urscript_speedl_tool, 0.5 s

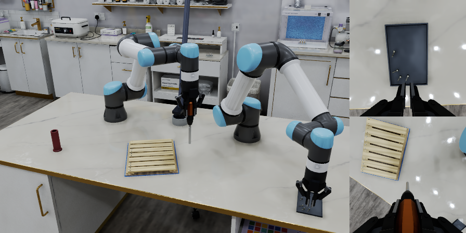R 59 605 1402, 1 100 -2, 95 0 31, 30. L 512 847 1074, 0 100 0, 92 0 -39, 8. Camera 905, -1 41 91, 100 2 0

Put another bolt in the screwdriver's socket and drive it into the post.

speedl(in_tool([-0.069, 0.067, 0.010, 0.00, 0.00, 0.00]), a=5) # right
rq_move(191) # right
speedl(in_tool([0.000, 0.000, 0.000, 0.00, 0.00, 0.00]), a=5) # left
rq_move(228) # left
